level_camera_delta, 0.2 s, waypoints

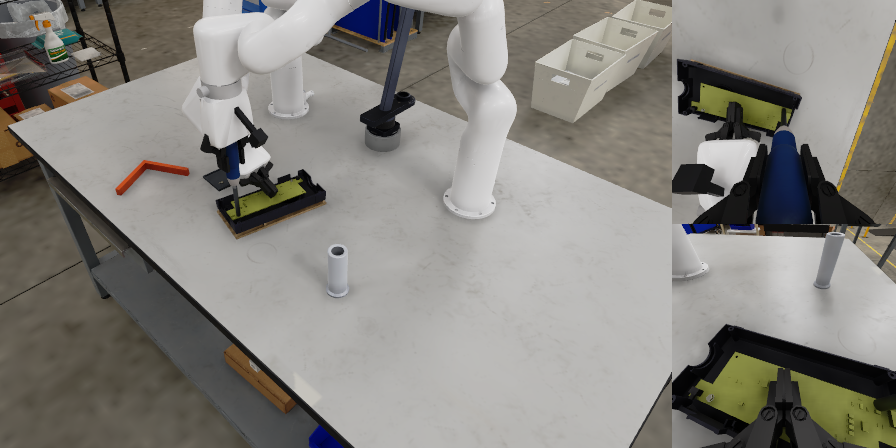R -161 763 1001, 66 52 -54, -63 -1 -78, 0. L -221 626 928, -2 100 -1, -65 -2 -76, 34. Camera 818, 0 66 75, 100 0 0

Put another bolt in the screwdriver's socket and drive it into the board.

R500503501501500500500 L501505500500500499466
